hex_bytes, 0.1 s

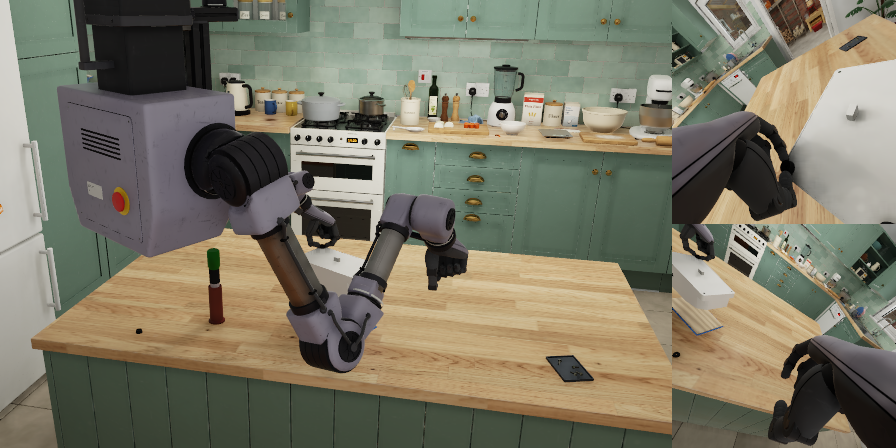R 231 588 1272, 0 100 0, 46 0 89, 17, tips 15 24 108, 23 69 110, 5 44 74, -11 40 66, -27 37 59. L -29 704 1784, 1 100 0, -95 1 -31, 5, tips 15 -30 109, 22 -57 110, 5 -44 69, -12 -41 61, -27 -38 55. Base. Camera 901, 0 33 94, 100 -1 0

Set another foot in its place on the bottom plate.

800800800800800800D29800800800800800800800800800800800800800800800800801807800800800FFF800800800800800800800800800800800800800800800800800800
